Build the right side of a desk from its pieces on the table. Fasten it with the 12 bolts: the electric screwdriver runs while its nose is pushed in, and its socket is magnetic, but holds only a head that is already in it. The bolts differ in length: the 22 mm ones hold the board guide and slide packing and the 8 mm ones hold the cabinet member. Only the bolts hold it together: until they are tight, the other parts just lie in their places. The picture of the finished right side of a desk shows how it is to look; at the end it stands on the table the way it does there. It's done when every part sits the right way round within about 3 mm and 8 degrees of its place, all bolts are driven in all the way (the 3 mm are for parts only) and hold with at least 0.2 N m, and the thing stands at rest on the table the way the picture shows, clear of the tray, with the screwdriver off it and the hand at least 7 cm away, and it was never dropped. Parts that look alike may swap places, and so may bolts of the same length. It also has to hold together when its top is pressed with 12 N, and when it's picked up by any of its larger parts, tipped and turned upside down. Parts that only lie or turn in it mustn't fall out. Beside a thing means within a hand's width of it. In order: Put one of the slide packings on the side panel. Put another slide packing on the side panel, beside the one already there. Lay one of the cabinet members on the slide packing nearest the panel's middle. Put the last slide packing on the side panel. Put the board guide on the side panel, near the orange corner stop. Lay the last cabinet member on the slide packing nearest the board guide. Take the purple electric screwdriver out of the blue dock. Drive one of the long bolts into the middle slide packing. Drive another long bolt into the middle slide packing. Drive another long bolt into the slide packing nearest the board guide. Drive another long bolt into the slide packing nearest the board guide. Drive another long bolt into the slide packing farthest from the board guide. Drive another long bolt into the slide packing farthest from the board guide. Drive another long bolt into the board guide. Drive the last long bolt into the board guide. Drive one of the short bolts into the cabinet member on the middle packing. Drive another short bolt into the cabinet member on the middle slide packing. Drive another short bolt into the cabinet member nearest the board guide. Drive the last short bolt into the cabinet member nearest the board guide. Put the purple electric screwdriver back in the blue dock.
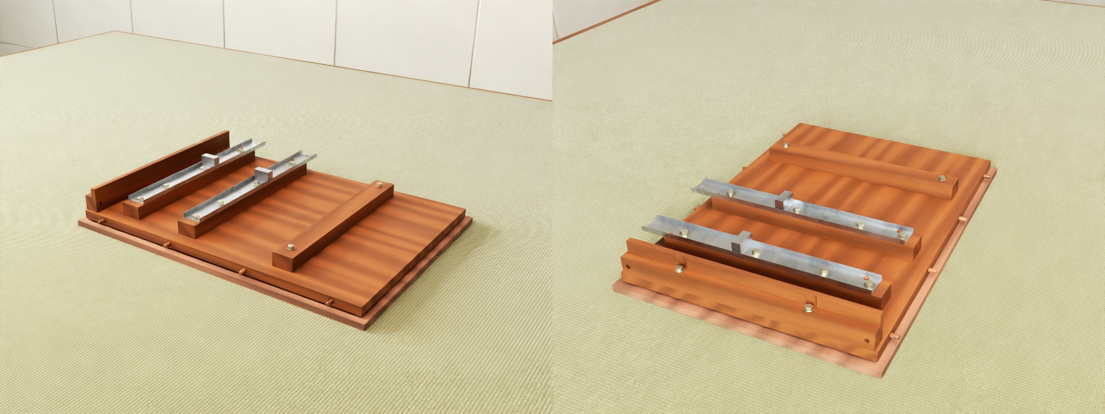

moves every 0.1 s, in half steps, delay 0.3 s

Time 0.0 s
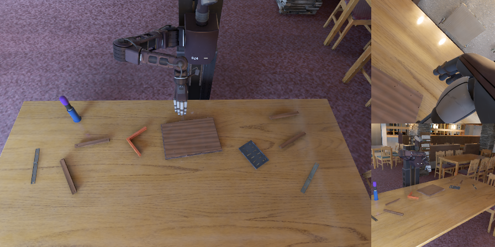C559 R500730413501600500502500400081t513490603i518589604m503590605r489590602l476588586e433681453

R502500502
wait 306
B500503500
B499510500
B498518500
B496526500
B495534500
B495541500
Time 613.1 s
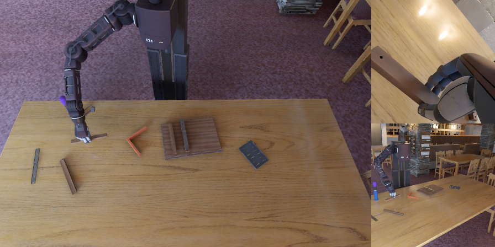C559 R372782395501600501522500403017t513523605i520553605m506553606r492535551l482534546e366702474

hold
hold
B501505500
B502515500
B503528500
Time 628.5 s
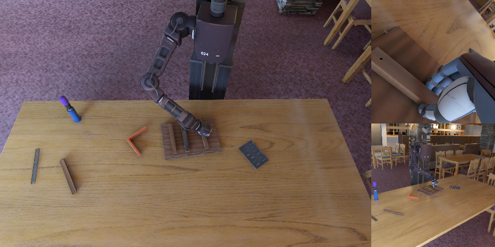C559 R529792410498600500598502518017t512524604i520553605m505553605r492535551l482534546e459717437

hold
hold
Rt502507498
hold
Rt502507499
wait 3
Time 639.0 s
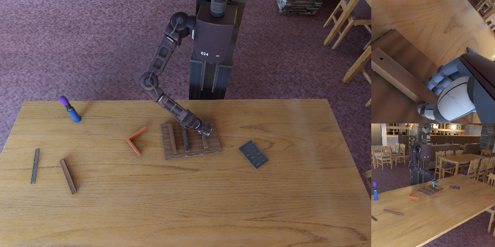C559 R529791410498600500599502514017t514524605i520553605m505553605r492535551l482534546e458716437

hold
hold
hold
Rt499507498
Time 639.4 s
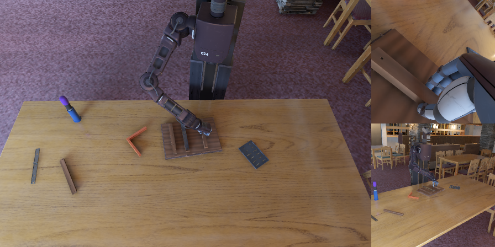C559 R529791410498600500599502514017t514524605i520553605m505553605r492535551l482534546e458716437

hold
hold
Rm500497499
hold
Rt500507499
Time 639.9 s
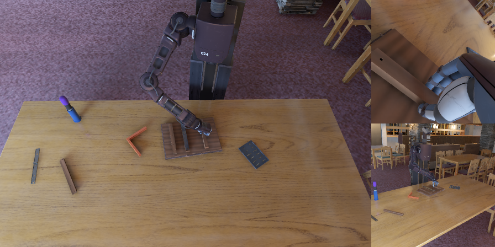C559 R529791410498600500599502514017t513524604i520553605m505553606r492535551l482534546e458716437

hold
hold
hold
hold
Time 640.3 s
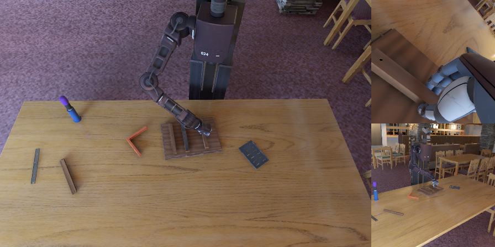C559 R529791410498600500599502514017t513524605i520553605m505553606r492535551l482534546e458716437

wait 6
R502500500500498498500
hold
R500500500502498496500
R500500502502498496500
R500500502500496496500
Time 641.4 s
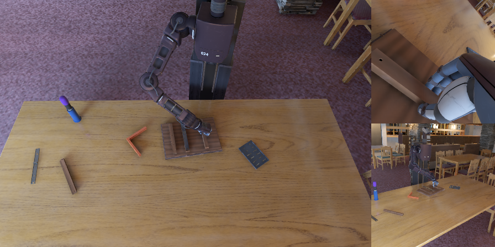C559 R529791410498600500599502515017t513524605i520553605m505553606r492535551l482534546e458716437

R500498502500496496500
R500498500
R500500500502498496500
R500502500
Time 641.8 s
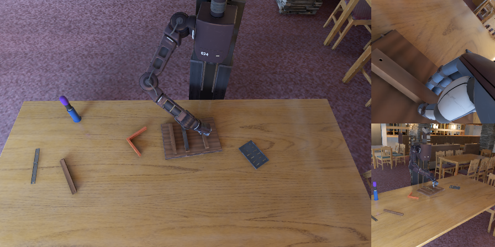C559 R529791410501600501599499516017t513524605i520553605m505553606r492535551l482534546e458717438

R500504500500498498500
R502504500
R504506502
R504506502
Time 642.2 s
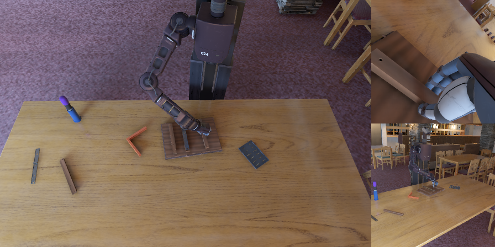C559 R529791410503600502598496518017t513524605i520553605m505553606r492535551l482534546e458718438

R502506502
R502506500
R502500500
hold
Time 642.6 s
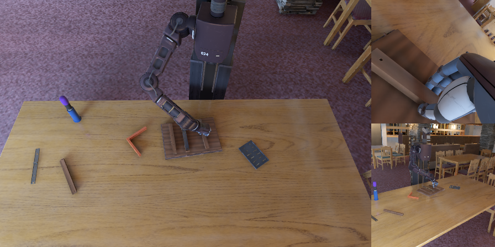C559 R529792410504600502598496518017t513524605i520553605m505553606r492535551l482534546e459719439

hold
hold
hold
hold
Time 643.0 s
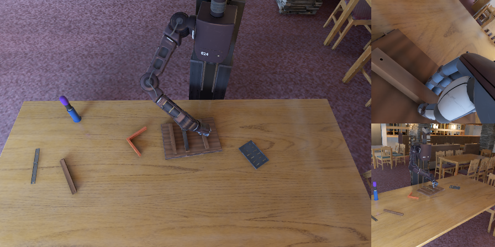C559 R529792410503600502598496518017t513524605i520553605m505553606r492535551l482534546e459719439

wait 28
R500498502
R500496502m500496499
R500494500
R502494500
R502494500500502500500
R502496502500506500500
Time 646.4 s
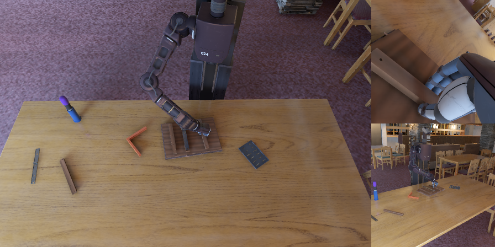C559 R529792410503600501598496518017t513524605i520553605m506553606r492535551l482534546e458718439

R500500502500508500500
hold
R502504500
R502506500
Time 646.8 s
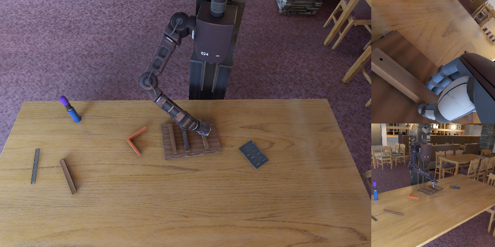C559 R528791410504600501599496515017t513524605i520553605m506553606r492535551l482534546e457718439

hold
R504502500
R504502502
hold
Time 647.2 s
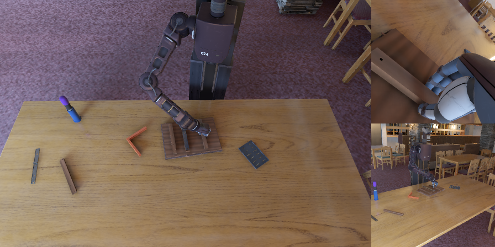C559 R528792410504600501599496514017t513524605i520553605m506553606r492535551l482534546e457718439

R502500500
R502500502
hold
hold
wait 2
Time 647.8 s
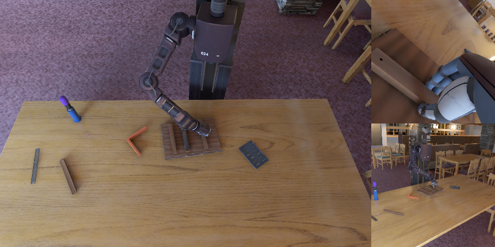C559 R529792410504600501599496514017t512524605i520553605m506553606r492535551l482534546e458719439

Rt501507498
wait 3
Rm499496498
hold
hold
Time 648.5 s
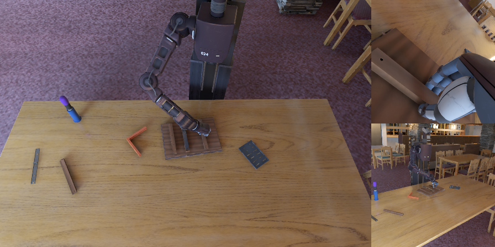C559 R528792410504600501599496514017t512524605i520553605m506553606r492535551l482534546e458719439

Ri500498500
hold
hold
Ri500497499
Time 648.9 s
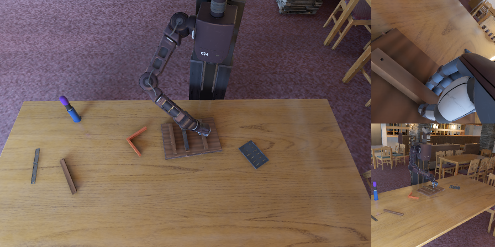C559 R529792410504600501599496514017t512524605i520553606m505553606r492535551l482534546e458719439

hold
hold
hold
hold
Rt502507499
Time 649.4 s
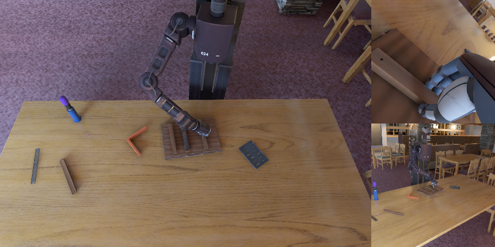C559 R529792410504600501599496514017t512524605i520553606m505553606r492535551l482534546e458719439

hold
hold
hold
hold
R502502502t501504499i500498500m500498499
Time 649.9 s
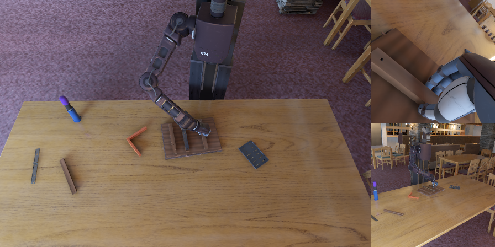C559 R529792410504600501599496514017t512524605i520553606m505553606r492535551l482534546e458719439

R500502502t500501500i500499500m500499500
Rt500498500i500502500m500502500
Rt500497500i500503500m500503500
R500502502
hold
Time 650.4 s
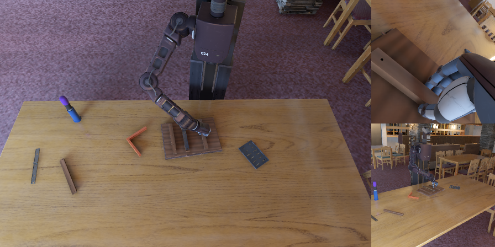C559 R528792410504600501599496514017t512524605i520553606m505554606r492535551l482534546e458719439

Rt501495501i500502500m500502500
hold
Rt501494501
Rt501494500
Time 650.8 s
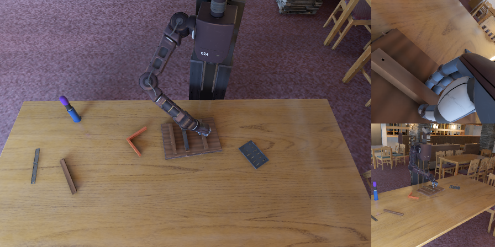C559 R528792410504600501599496514021t512523605i520556606m505557606r492535551l482534546e457719439

Rt501493500i500502500m500502500r500500501l500500501
Rm500501500r500499503l500499502
Rt500496500r500499503l500499503
Ri500500499
Rr500500502l500500502
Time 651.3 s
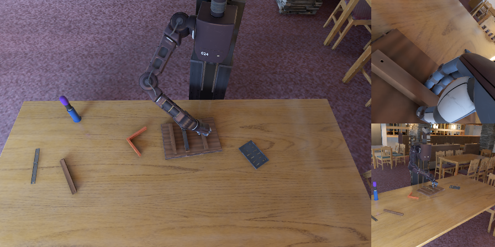C559 R528792410504600501599496514028t513518605i520559606m505559606r492535552l482534547e457719439

R500498500t500498500r500500501
R502492500t500499499
R502482500t500500499
R502474500t500503500
R502468500
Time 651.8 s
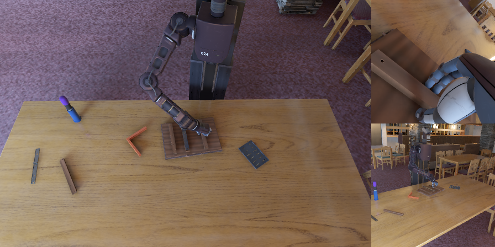C559 R528792410503600501599496514030t513516604i520559605m505559606r492534555l482533550e457718439

R502466500
R504468502
R504474502t500501500
R502480500
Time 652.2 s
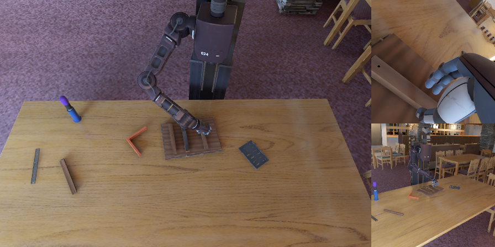C559 R528787410504600501599496514028t513519604i520559605m505559606r492534555l482533550e455715439

R502486500t500492500i500509500m500509499
R502490500
hold
R502498502
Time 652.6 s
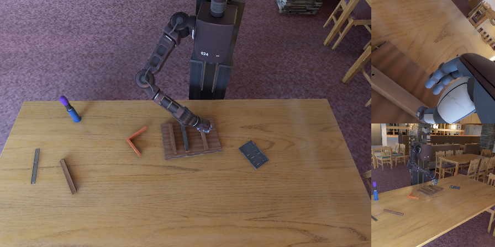C559 R528782410504600501599496514031t513518604i520561605m505561606r492534555l482533550e454713438

hold
hold
hold
hold
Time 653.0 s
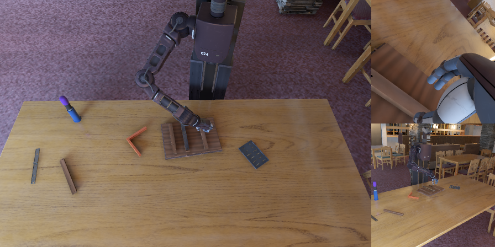C559 R528781410504600501599496514044t513511604i520568605m505568605r492534555l482533550e453713438

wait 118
B500496501
B500490503
B499482506
B499475508
B499468510
B499461511
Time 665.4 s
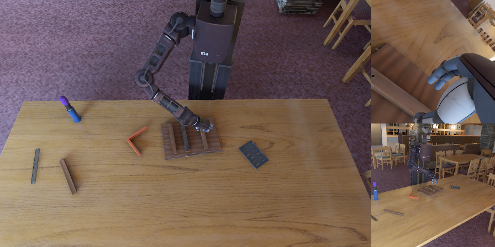C559 R527781411503600501599496515044t513511604i520568605m505568605r492534555l482533550e450713439

B499455513
B499449515
B499445517
B499441518
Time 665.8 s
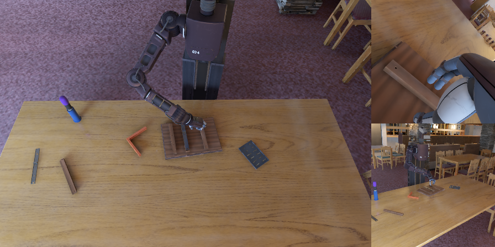C559 R513781414503600502598496518044t513511604i520568605m505568605r492534555l482533550e437713439

B499438519
B499435520
B499433521
B499433521
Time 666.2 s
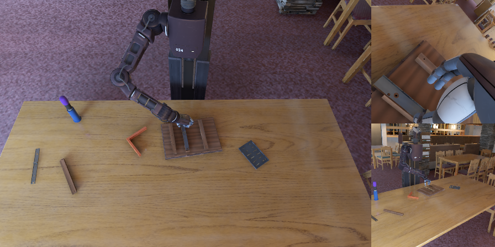C559 R496781418503600502597496523044t513511604i520568605m505568605r492534555l482533550e416713440

B499433520
B499435520
B499435520
B499439519
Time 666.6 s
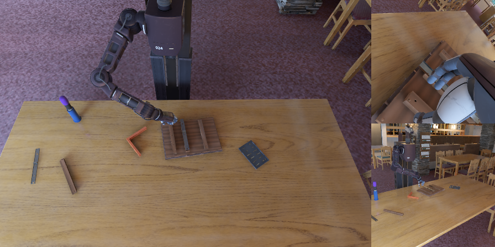C559 R474781422504600502596496529044t513511604i520568605m505568605r492534555l482533550e393713438

B499443517
B499446516
B499452515
B499457513
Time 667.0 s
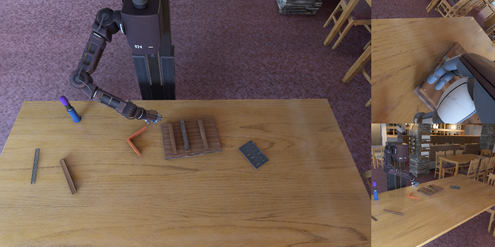C559 R452781424503600502594496534044t513511604i520568605m505568605r492534555l482533550e371713436

B499463511
B499470509
B499478507
B499485505
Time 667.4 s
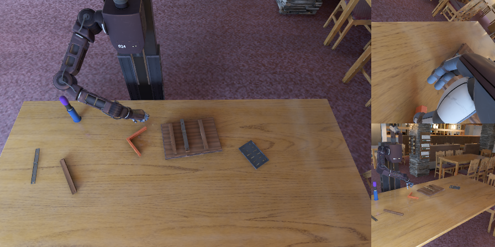C559 R436781425503600502592496538044t513511604i520568605m505568605r492534555l482533550e355713434

B500492503
hold
hold
hold
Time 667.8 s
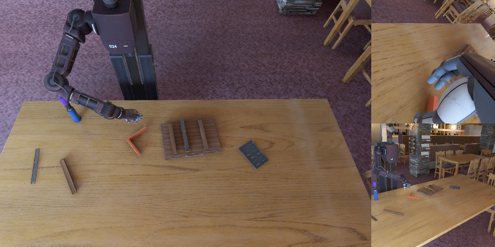C559 R429781425503600502592496540044t513511604i520568605m505568605r492534555l482533550e350713432

hold
hold
hold
hold
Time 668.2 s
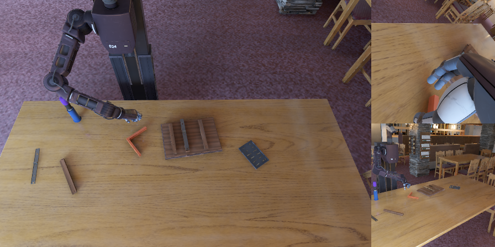C559 R429781425503600502592496540044t513511604i520568605m505568605r492534555l482533550e349713432

hold
hold
hold
hold
hold
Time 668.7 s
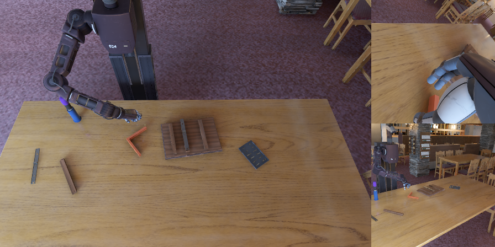C559 R429781425503600502592496540044t513511604i520568605m505568605r492534555l482533550e349713433

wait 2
R502498502
Re494508496
hold
Re490516492
R502496500e490516492
hold
Re490518492
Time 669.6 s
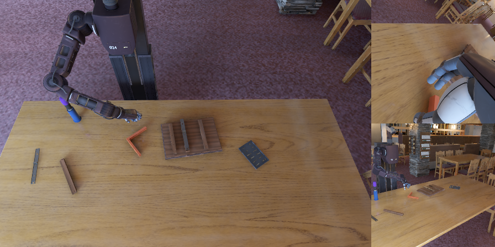C559 R429781425503600502592496540044t513511604i520568605m505568605r492534555l482533550e348714432

Re490522492
Re488528490
Re490524490
Re490524490
